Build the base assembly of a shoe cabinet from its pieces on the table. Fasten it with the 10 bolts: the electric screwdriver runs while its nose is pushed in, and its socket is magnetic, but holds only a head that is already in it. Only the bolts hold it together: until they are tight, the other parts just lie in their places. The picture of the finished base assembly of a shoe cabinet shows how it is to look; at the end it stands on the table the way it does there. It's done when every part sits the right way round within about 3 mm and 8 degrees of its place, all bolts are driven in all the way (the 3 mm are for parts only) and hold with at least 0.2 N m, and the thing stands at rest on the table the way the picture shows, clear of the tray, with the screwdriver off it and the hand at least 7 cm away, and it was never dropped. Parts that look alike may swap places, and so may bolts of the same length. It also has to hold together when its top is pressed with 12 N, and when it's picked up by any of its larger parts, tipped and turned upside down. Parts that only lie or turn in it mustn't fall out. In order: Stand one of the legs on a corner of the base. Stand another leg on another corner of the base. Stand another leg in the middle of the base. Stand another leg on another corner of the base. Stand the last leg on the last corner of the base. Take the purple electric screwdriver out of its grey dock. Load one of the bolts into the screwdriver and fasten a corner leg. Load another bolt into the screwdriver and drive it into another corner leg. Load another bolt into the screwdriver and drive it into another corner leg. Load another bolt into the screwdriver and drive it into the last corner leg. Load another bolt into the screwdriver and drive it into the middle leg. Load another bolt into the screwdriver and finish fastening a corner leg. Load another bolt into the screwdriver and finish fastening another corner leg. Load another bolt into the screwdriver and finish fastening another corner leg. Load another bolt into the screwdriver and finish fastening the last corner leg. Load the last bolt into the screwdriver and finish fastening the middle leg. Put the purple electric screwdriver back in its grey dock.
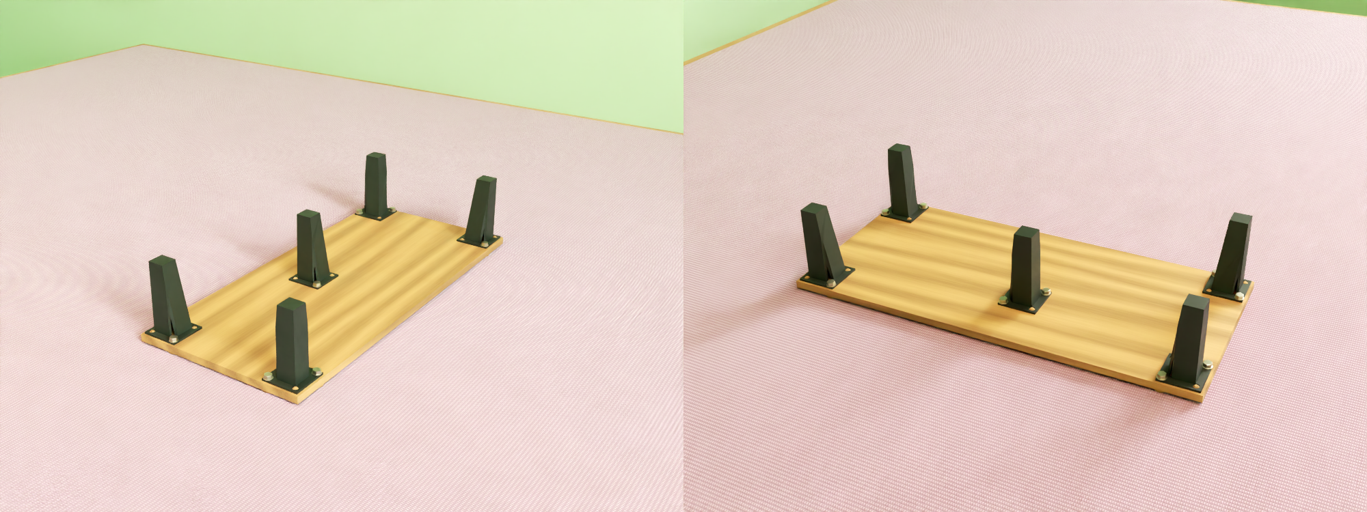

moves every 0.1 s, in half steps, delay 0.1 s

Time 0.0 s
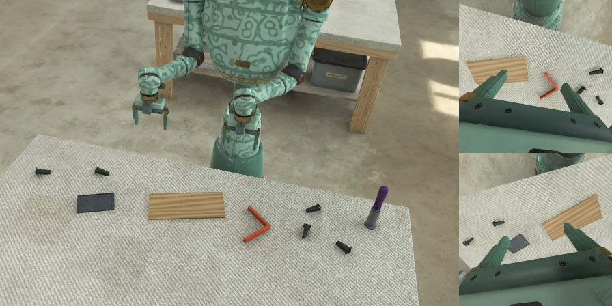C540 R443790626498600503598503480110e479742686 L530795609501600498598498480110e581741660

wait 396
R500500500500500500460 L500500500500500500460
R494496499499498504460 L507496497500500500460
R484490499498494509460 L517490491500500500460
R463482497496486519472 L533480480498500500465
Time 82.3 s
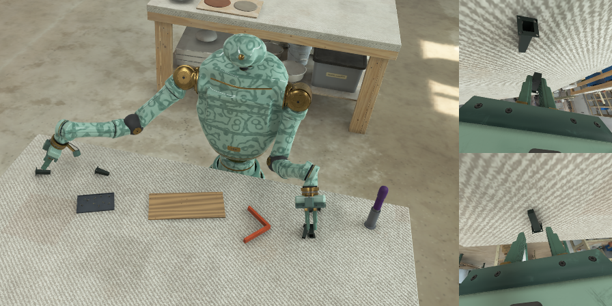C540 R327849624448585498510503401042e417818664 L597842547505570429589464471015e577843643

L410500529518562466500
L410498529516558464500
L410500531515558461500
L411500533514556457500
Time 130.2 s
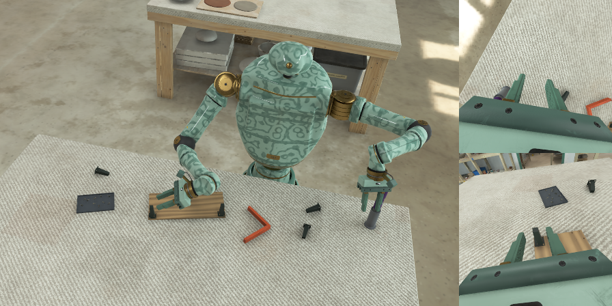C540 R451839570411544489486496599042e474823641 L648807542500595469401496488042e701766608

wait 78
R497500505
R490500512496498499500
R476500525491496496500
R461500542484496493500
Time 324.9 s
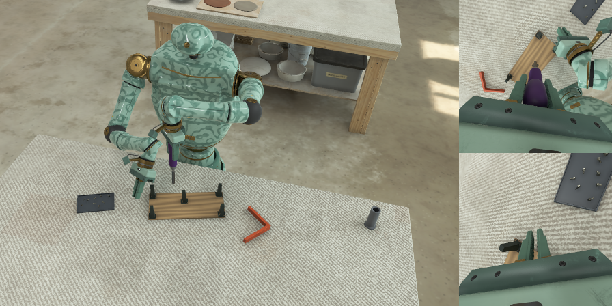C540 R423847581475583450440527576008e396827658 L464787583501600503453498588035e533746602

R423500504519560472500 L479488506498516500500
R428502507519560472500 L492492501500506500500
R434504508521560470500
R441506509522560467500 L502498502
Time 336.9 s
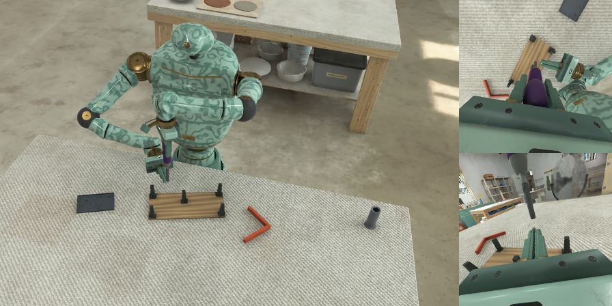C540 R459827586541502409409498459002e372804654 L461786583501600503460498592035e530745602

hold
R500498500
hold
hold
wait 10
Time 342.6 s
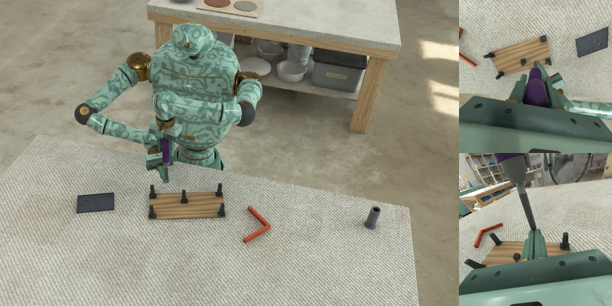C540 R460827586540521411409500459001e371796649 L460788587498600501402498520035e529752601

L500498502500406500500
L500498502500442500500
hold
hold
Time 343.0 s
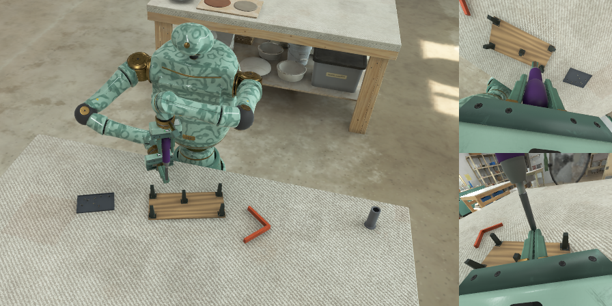C540 R460827586540521411409500459001e371796649 L460789587498600500406498467035e528754600

hold
hold
hold
hold
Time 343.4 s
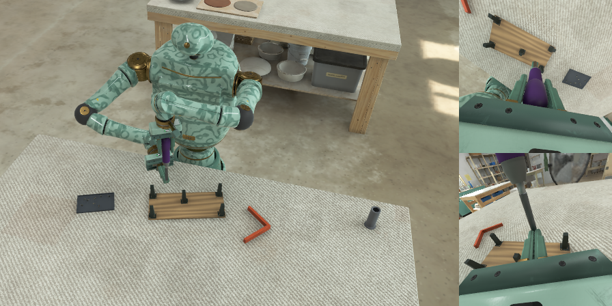C540 R460827586540520411409500459001e371796649 L460789587498600500406498467035e528754600

hold
hold
hold
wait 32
R500500502500500502514
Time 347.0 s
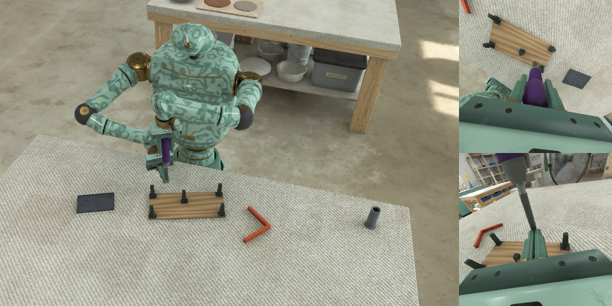C540 R460827586540520411409500459002e371796649 L460789587498600500406498467035e528754600

R500500502500500502507
hold
hold
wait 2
R497498507
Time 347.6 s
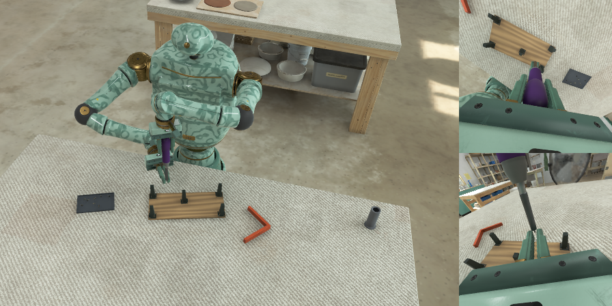C540 R460827586540521411409499459007e371796649 L460789587498600500406498467035e528754600

R494500513 L500494502
R494502521498502498500 L501490504
R496508523494510499500 L498488500500502500500
R500516524490520502493 L493490497500508500500
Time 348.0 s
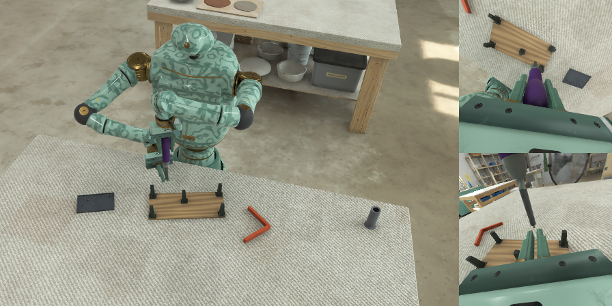C540 R458828589537519409408499462007e371799651 L459787587498600501405498468035e528753601

R511530516489530506500 L484500489500520500500
R519544505494542509500e589576485 L472514481500532500500
R525552493508544509500 L460530473500544502500
R530558486521542506500 L453542468498556502500
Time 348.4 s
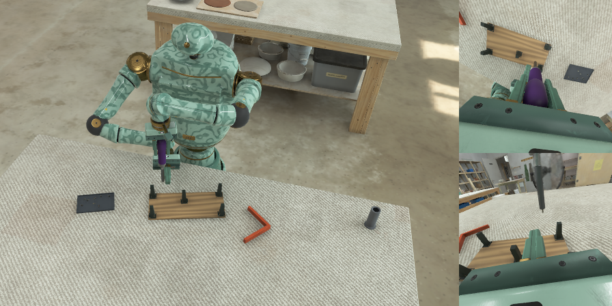C540 R461837591511518402401493488000e387813649 L454791583498600502401498490035e522753602

R527558479535530502500 L451548466498560500500
R522558476544518494500 L451550466498558500500
R516552475539508489500e526500489 L460550471498546500500
R512546477528502489500 L474552478498536500500
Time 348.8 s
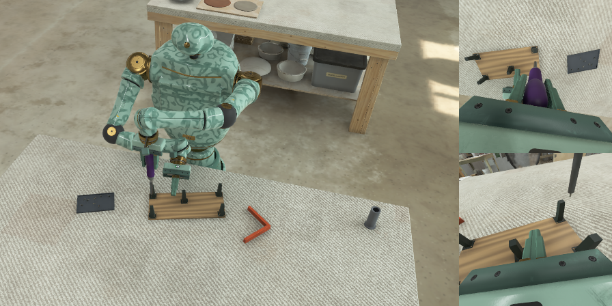C540 R466850585497544410400496502000e399817646 L444802576499600502405498530035e510757605

R507536484517500491500 L489552486500522500500
R502528491 L497550493500510502500
R499518496502498500500 L502548498e505540495
R500514498502498500500 L504542499
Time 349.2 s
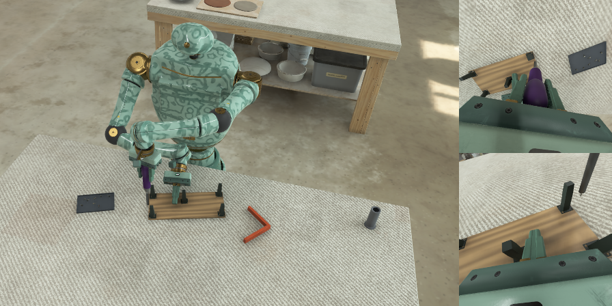C540 R467856583499550414400500502000e400819647 L442812574498600502408498540035e508762605

L504532499
R498508502 L504520499
L502508500
hold
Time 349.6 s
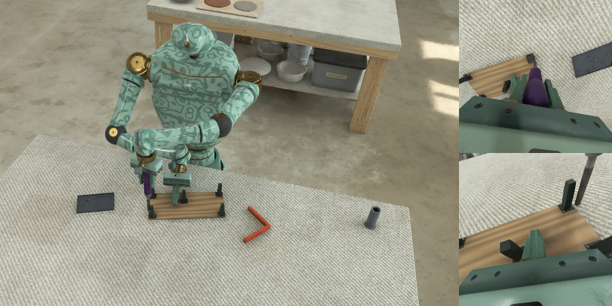C540 R467856582499550414400501501000e400819648 L443819573498600502408497540035e509768605

hold
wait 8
L500498500
L501500496
L503502493
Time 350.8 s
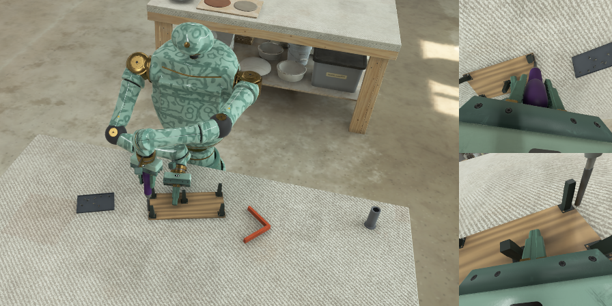C540 R467856582499550413400501501000e400819648 L443819573498600502408498540035e509768605

L505502495
L504500497
L502500498
hold
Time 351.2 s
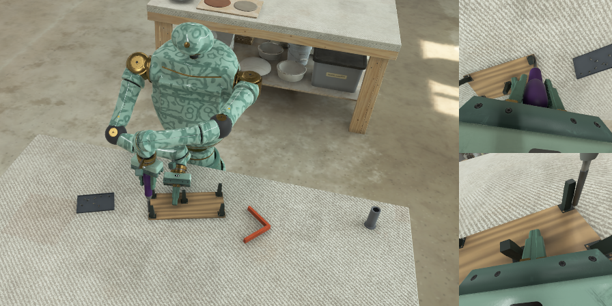C540 R467856582499550413400501501000e400819648 L444820572498600502408498540035e509769605

L500502500
L500502502
L500502502
L502502500
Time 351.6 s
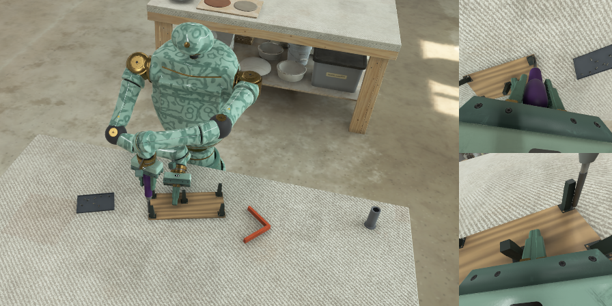C540 R467856582499550413400501501000e400819648 L444821572498600502408498540035e509769605

hold
L500498500
hold
hold
hold
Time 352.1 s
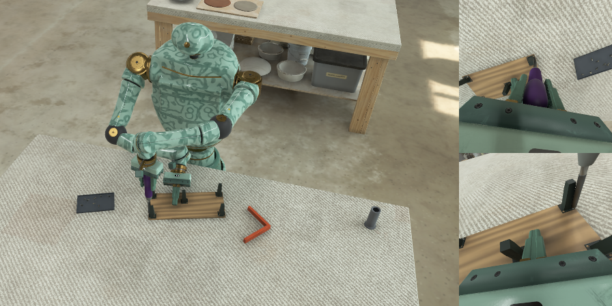C540 R467856582499550413400501501000e400819648 L444821572498600502408498540035e509769605

L500498500
L500502500
L500504502
L500504502
L500506500
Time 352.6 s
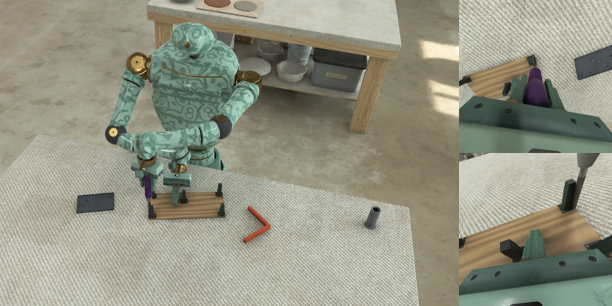C540 R467856582499550413400501501000e400819648 L444822572498600502408498540035e509770605

L500508500
L500508500
L500508500
L500510500
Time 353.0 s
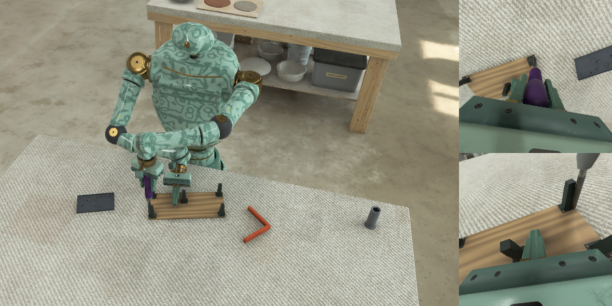C540 R467856583499550413400501501000e400819648 L444822572498600502408498540035e509770605

hold
L500510500
hold
hold
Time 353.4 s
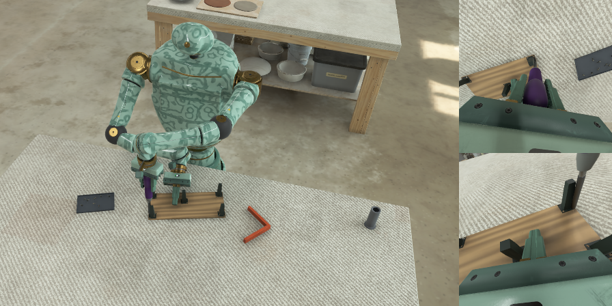C540 R467856583499550413400501501000e400819648 L444823572498600502408498540035e509770605

L498508500
hold
L500508500
hold
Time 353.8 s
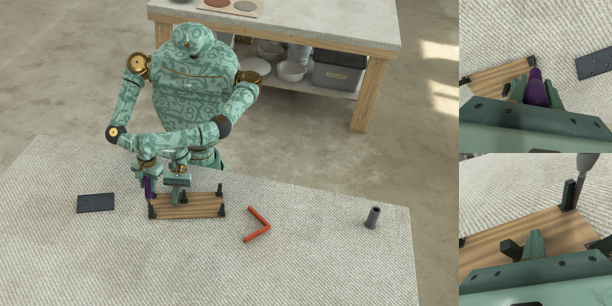C540 R467856583499550413400501501000e400819648 L444823572499600502408498540035e509770605

hold
hold
hold
L500508500
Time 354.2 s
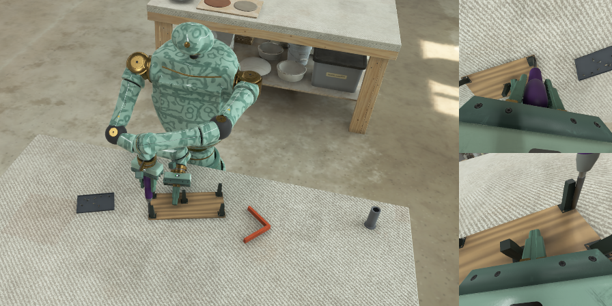C540 R467856583499550413400501501000e400819648 L444823572498600502408498540035e509770605

hold
hold
L500508500
hold
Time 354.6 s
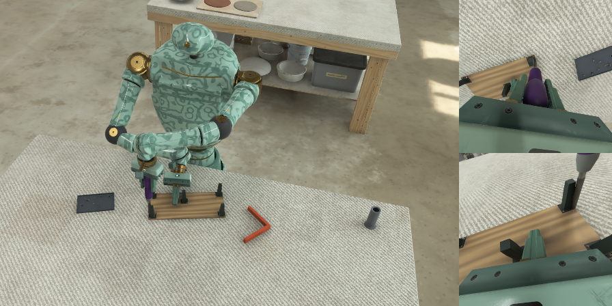C540 R467856583499550413400501501000e400819648 L444823572498600502408498540035e509770605

hold
L500510500
hold
hold
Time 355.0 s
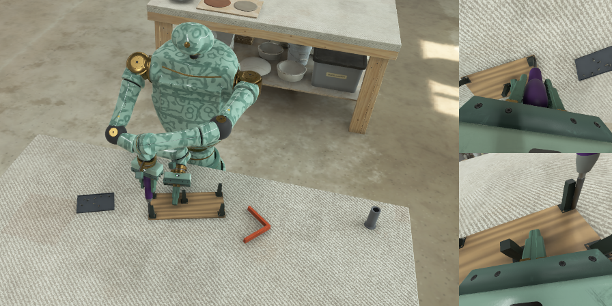C540 R467856583499550413400501501000e400819648 L444823572498600502408498540035e509771605

hold
L502508500
hold
hold
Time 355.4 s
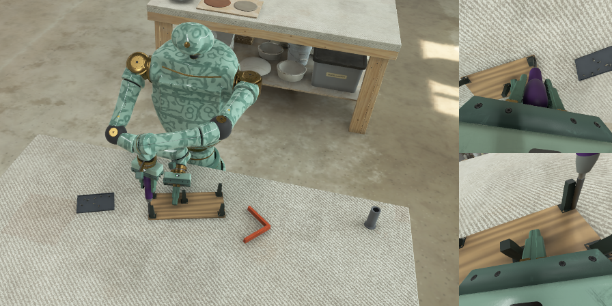C540 R467856583499550413400501501000e400819648 L444823572498600502408497539035e509771604

hold
hold
L500508500
hold
hold
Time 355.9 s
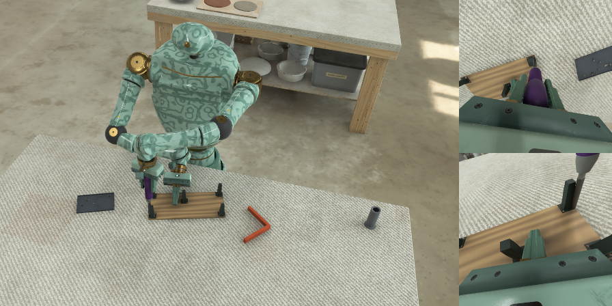C540 R467856583499550414400501501000e400819648 L444823572498600502408498540035e509771605

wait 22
L500506500
L500502500
L500496500
L500488500
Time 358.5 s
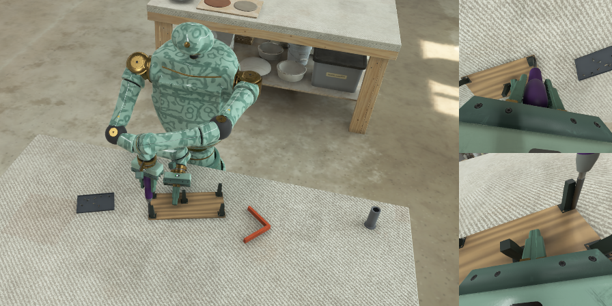C540 R467856583499550414400501501000e400819648 L444822572498600502408498540035e509770605

L500478502
R498506502 L498458502
R497500505 L495444505
R495486507e494490491 L495440505500502498500
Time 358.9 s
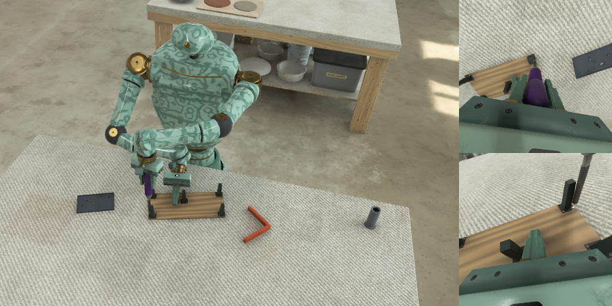C540 R467856583499550414400501501000e400819648 L444817572498600502408498539035e509768604

R496466509502502500500 L497438505500504498500
R488452512506508497514 L505436505500508500500
R472448513513514492508 L513434506502514500500
R449448512520520486500e465466488 L523428506502524498500
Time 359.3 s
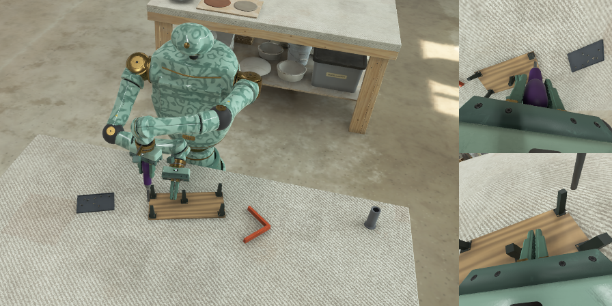C540 R464849585497554416400502505014e398817646 L444804573499600502410498544035e508759605

R427456510530526484500e455472500 L533422512502536498500
R412464508537524483500e453496523 L543426521500548500500
R406474507543518482500e453516541 L552438527500558500500
R403480506543512482500e462524546 L551460533502560500500
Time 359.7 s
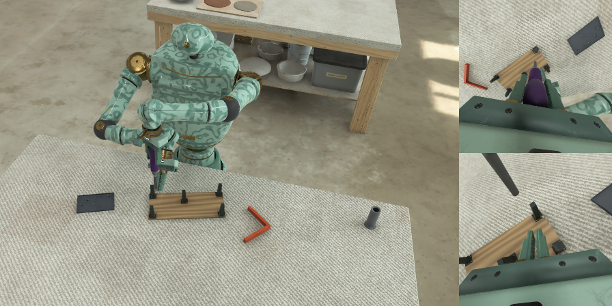C540 R446840587493575435404512524006e387814650 L453787577500600502431499573035e519746604

R407486501543506480500e490540547 L543482535502554502500
R407492501543502478500 L534496530500544502500
R406500507542502476500 L524506522500528500500
R402504508540506474500 L512506512500514500500
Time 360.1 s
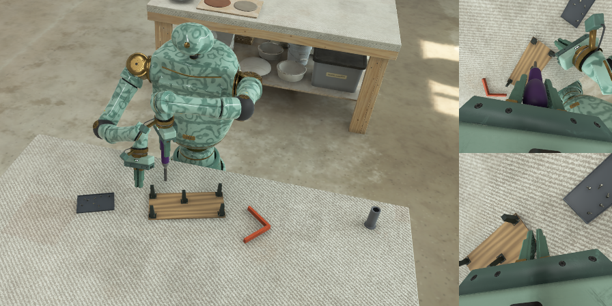C540 R428838587504591458406518530006e386820657 L460785582500600502456498590035e528745603

R399506507536510475500 L505504505
R400512498532518478500e497496496
R402520490530530484500e504492487
R410528484527544493500
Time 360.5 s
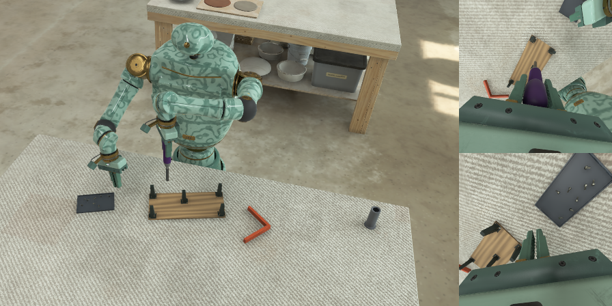C540 R404842588519597483416525549006e386822658 L461786583500600502460498592035e530746602

R420534485523556504500
R434534486521560514500
R451530489518558521500
R466522490512546522500
